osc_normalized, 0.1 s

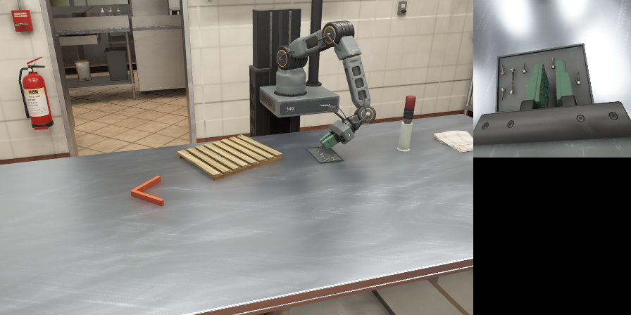R 494 -20 39, -3 -84 -55, -100 3 0, 13. Base. Camera 1879 -716 638, -89 22 -40, 25 97 -2

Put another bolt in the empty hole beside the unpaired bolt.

[0.001, -0.048, -0.014, 0.000, 0.000, 0.000, 0.72, 0.000, 0.000, 0.000]
